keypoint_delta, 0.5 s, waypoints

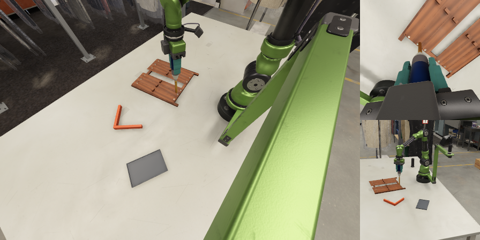R -21 349 445, -1 100 -1, -40 1 92, 34. Camera 528, 0 88 48, 100 0 0

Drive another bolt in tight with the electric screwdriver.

R506507493487501531513500470
